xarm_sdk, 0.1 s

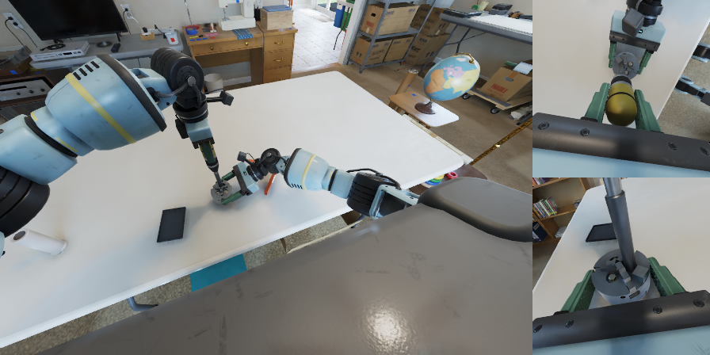R 538 5 44, -4 93 -38, 100 5 0, 75. L 553 4 223, 0 -2 -100, -100 -4 0, 35. Base. Head -20 53. Camera 168 -25 578, 56 -21 -80, -34 -94 0
right.set_servo_cartesian([537.7, 4.6, 44.1, 179.8, -67.9, 92.8])
right.set_gripper_position(582)
left.set_servo_cartesian([552.6, 4.2, 223.1, -180.0, -0.9, -87.6])
left.set_gripper_position(272)
base.move(0.0, 0.0, 0.0)
head.move(-20.0, 53.1)

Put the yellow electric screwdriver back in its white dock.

right.set_servo_cartesian([537.9, 4.5, 44.3, 179.8, -68.0, 92.9])
right.set_gripper_position(505)
left.set_servo_cartesian([552.9, 5.1, 239.1, -179.9, -0.7, -87.5])
left.set_gripper_position(10)
base.move(0.0, -0.1, 0.0)
